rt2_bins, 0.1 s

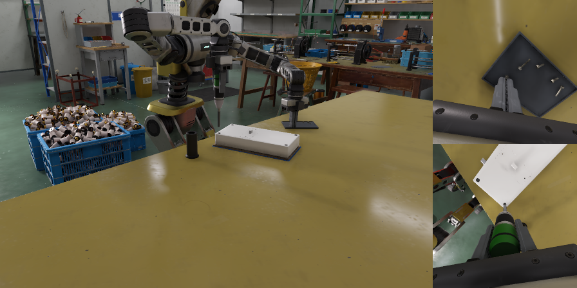R 303 -218 224, 1 0 -100, 87 -50 1, 36. L 462 144 15, 0 0 -100, 51 86 0, 2. Base. Camera 976 -1280 490, -51 78 -36, 84 54 0

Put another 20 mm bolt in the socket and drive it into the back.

0 128 128 131 128 128 128 194 128 128 130 128 128 128 255 128 128 128
